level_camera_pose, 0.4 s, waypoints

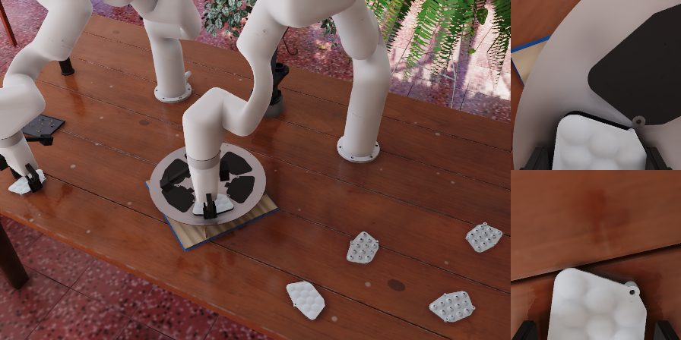R -643 995 975, 0 100 0, 77 0 -64, 78. L -123 936 835, -1 100 0, -20 0 98, 66. Camera 1015, 0 70 71, 100 0 0
R339749494500600500577500436078 L469734459499600500480500598066

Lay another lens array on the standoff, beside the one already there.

R339749494500600500577499436059 L469734459499600500480500598062
